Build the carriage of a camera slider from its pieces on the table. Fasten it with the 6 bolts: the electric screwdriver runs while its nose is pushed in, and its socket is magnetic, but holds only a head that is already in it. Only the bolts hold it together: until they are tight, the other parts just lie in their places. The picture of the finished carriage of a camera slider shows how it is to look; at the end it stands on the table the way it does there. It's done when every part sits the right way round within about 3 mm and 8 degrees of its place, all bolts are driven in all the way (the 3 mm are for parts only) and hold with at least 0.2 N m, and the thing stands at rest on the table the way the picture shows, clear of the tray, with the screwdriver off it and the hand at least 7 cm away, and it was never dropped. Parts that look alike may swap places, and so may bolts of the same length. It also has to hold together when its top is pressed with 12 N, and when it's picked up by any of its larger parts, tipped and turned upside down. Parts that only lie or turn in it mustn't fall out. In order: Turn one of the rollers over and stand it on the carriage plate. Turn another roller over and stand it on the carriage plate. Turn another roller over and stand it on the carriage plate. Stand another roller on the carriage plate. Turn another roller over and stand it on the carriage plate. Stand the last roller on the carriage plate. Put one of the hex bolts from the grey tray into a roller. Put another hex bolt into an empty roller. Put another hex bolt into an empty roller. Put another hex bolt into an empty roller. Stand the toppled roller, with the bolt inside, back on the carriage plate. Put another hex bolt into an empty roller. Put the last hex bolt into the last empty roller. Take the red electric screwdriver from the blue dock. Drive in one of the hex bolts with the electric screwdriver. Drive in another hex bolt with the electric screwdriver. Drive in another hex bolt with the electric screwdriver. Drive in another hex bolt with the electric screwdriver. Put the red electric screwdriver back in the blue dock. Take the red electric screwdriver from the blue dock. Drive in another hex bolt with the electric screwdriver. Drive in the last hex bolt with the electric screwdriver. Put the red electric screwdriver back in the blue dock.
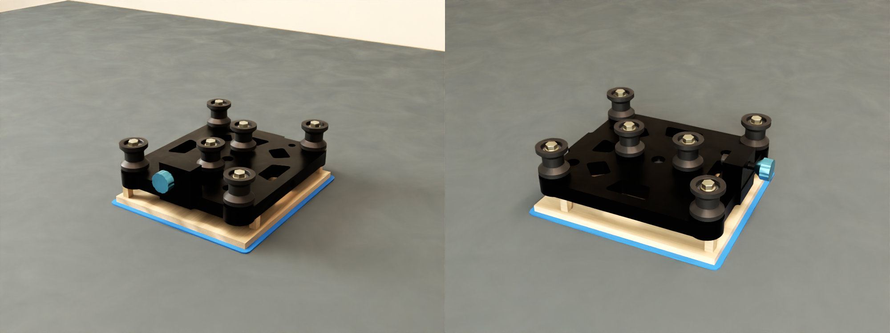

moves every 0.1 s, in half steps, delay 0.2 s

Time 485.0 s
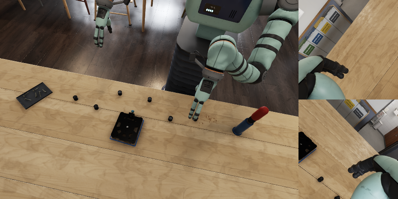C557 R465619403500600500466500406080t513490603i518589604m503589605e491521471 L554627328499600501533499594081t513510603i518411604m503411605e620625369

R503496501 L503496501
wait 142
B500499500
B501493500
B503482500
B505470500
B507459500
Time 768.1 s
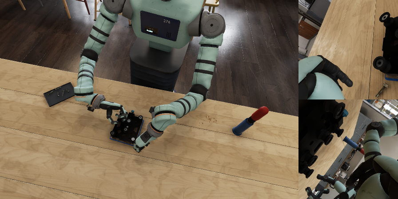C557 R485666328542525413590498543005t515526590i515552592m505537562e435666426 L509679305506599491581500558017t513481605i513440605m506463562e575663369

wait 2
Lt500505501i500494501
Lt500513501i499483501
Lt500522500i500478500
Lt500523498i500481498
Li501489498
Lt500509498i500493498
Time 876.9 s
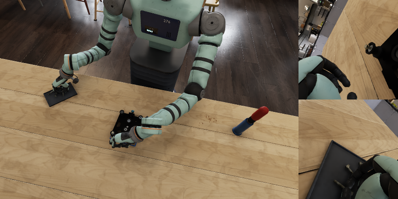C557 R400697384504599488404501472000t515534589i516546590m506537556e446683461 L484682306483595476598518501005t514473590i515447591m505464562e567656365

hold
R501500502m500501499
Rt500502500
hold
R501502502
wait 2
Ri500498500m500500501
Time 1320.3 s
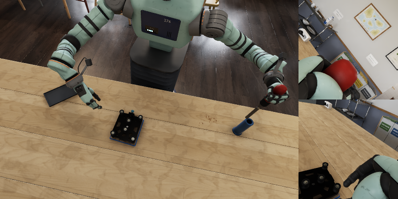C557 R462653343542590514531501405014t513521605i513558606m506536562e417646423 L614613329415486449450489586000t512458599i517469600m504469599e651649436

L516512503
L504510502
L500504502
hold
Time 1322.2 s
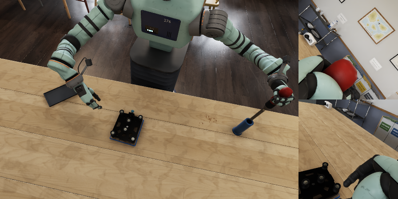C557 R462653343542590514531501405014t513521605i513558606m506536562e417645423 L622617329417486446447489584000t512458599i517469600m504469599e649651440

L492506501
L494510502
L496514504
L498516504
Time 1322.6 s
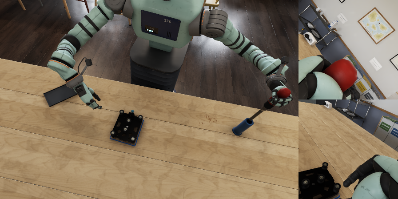C557 R462653343542590514531501405014t513521605i513558606m506536562e417645423 L621618329417486446447489584000t512458599i517469600m504469599e649652440

L498518504
L498526504
L500534504
L500538504
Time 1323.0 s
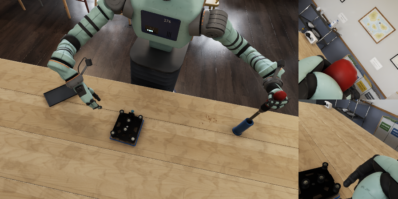C557 R462653343542590514531501405014t513521605i513558606m506536562e417645423 L621623329417485446447489584000t512458599i517469600m504469599e647654441

L500542502
L500542502
L500542502
L500542502
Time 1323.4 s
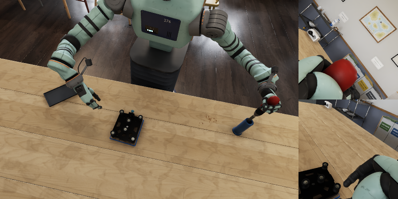C557 R462653343542590514531501405014t513521605i513558606m506536562e417645423 L621630329417485446447489584000t512458599i517469600m504469599e642660442

L498538504
L500526504
L500512502
L500502502
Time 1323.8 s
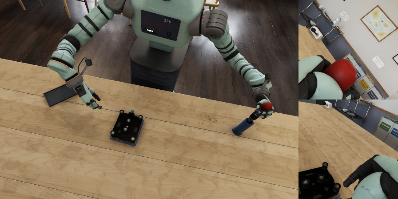C557 R462653342542590514531501405014t513521605i513558606m506536562e417645423 L621641329417485446447490584000t512458599i517469600m504469599e635667443

hold
hold
hold
hold
hold
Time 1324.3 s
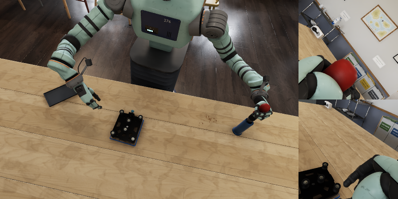C557 R462653343542590514531501405014t513521605i513558606m506536562e417645423 L621644329417485446447490584000t512458599i517469600m504469599e634668443

L498500502
L498502502
L500504504
L500506504
L498506504
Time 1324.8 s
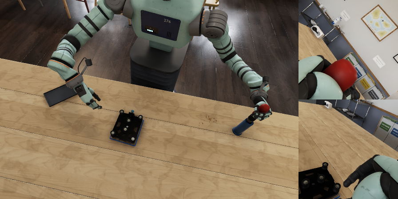C557 R462653343542590514531501405014t513521605i513558606m506536562e417645423 L621645329417485446447490584000t512458599i517469600m504469599e634668443

L500496502
L500494502
hold
hold
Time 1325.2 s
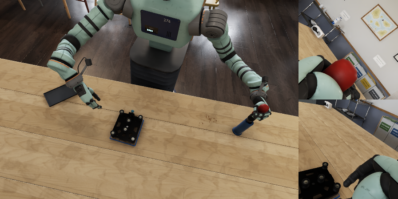C557 R462653343542590514531501405014t513521605i513558606m506536562e417645423 L621645329417486446447490584000t512458599i517469600m504469599e633668443

hold
hold
L500496502
Lt510484492i498517488
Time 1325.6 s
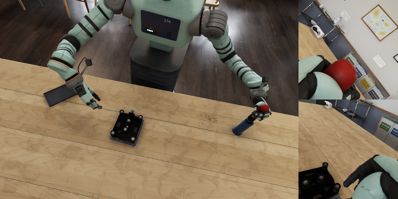C557 R462653343542590514531501405014t513521605i513558606m506536562e417645423 L621645329417485446447490584000t512458599i517469600m504469599e633669443

Lt504494498i499507496
Lt500501500i500499500m500499500
Li500499500
Lt501502501i500498500m500497501
Lt501503501i500498500m500496501
Lt501508502i501492502m500491503
Lt502522505i501478504m500480505
Lt503535506i501469505m500471508
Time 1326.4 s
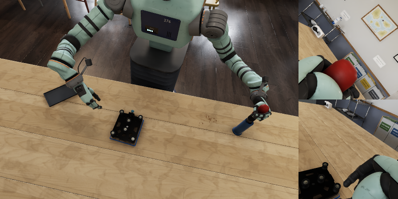C557 R462653343542590514531501405014t513521605i513558606m506536562e417645423 L621645329417485446447490584000t510458598i517467600m504469598e633669443

Lt505549505i502462505m500468509
Lt501544506i500472502m500466509
Lt499522500i500481501m499476502
Lt498506501m499483501
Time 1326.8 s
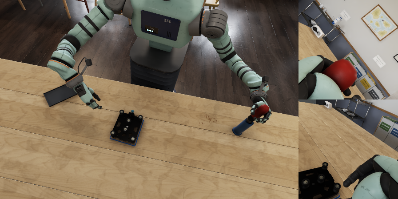C557 R462653343542590514531501405014t513521605i513558606m506536562e417645423 L621645329417486446447490584030t514484604i518438604m504445603e633668443

Lt499500501
Lt500496500i500503500m500504499
L502498504i500505500m500504499
L504498506t500501500i500501500m500498500
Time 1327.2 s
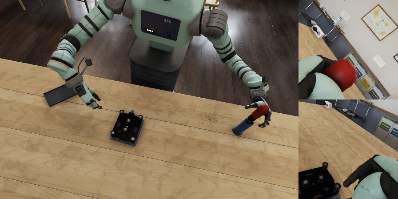C557 R462653343542590514531501405014t513521605i513558606m506536562e417645423 L621645329417486446447490584072t513505605i518419605m503421606e633668443

L509496509t500501500i500497500
L517496513
L524496520
L530496524
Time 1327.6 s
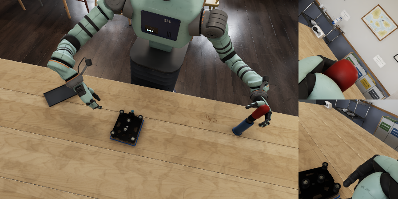C557 R462653343542590514531501405014t513521605i513558606m506536562e417645423 L622645330417486446447490584069t513503605i518421605m503421606e633668443

L538496527
L544498532
L549498534
L553496536
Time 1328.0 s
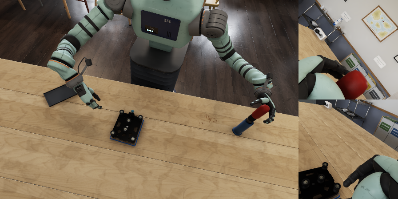C557 R462653343542590514531501405014t513521605i513558606m506536562e417645423 L629645334417486446447490584070t513502605i518419605m503420606e633668447

L557496541
L557496541
L549496534
L538498527
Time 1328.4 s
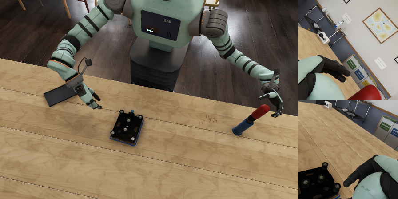C557 R462653343542590514531501405014t513521605i513558606m506536562e417646423 L641645342417486446447490584070t513502605i518419605m503420606e633666450

L525498520
L513496511
hold
hold
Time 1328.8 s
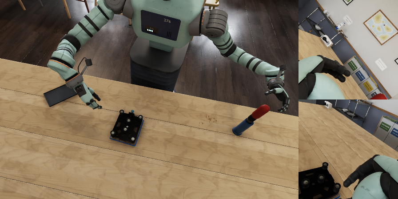C557 R462653343542590514531501405014t513521605i513558606m506536562e417646423 L649645348417485446447490584070t513502605i518419605m503420606e634665452

L500498502
hold
hold
hold
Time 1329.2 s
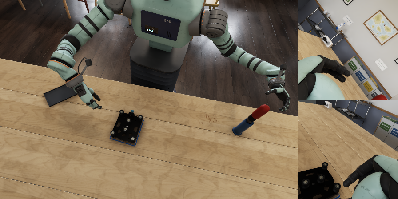C557 R462653343542590514531501405014t513521605i513558606m506536562e417645423 L650645348417486446447490584070t513502605i518419605m503420606e634664452

hold
hold
hold
hold
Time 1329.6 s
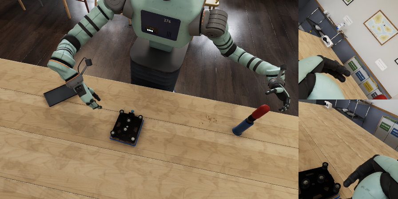C557 R462653343542590514531501405014t513521605i513558606m506536562e417645423 L650645348417485446447490584070t513502605i518419605m503420606e634664452

done
